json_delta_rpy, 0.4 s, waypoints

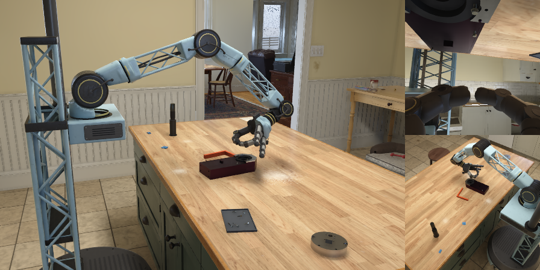R 647 -119 898, -87 -22 -44, 25 -97 0, 5, tips 0 -15 158, 30 125 157, 0 13 160, -30 122 159. Camera -14 -1526 1362, 32 91 -26, 94 -33 0

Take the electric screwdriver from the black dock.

{"arm": {"position": {"x": 0.1, "y": -0.2, "z": -0.8}, "rotation": {"roll": 0.0, "pitch": 0.2, "yaw": 0.0}, "grip": 0.06, "thumb": {"thumb_x": 0.0, "thumb_y": -6.0, "thumb_z": 5.5}, "index": {"index_x": 0.0, "index_y": -2.8, "index_z": 2.6}, "middle": {"middle_x": 0.0, "middle_y": 5.5, "middle_z": 4.0}, "ring": {"ring_x": 0.0, "ring_y": 3.5, "ring_z": -3.4}}}
